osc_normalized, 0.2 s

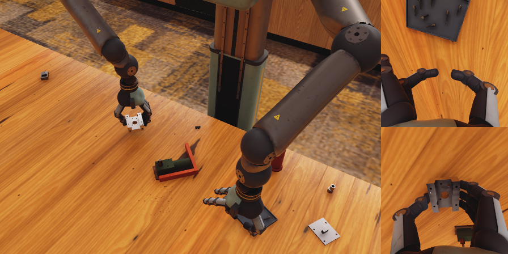R 360 -169 820, 0 0 -100, -75 66 0, 52, tips 0 -35 145, 23 35 147, 0 35 147, -23 35 147. L 550 357 860, -4 -5 -100, 20 98 -6, 22, tips 0 21 129, 23 -102 129, 0 -19 131, -23 -103 129. Base. Camera 1043 518 1679, -61 -40 -69, -54 84 0

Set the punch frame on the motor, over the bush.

[-0.002, 0.000, 0.001, 0.000, 0.000, 0.000, 0.41, 0.000, 0.000, 0.000, 0.000, 0.000, 0.000, 0.000, 0.000, 0.000, 0.000, 0.000, 0.000, 0.000, 0.000, 0.000, 0.000, 0.000, 0.000, 0.65, 0.000, 0.000, 0.000, 0.000, 0.000, 0.000, 0.000, 0.000, 0.000, 0.000, 0.000, 0.000, 0.039, 0.141, 0.000]
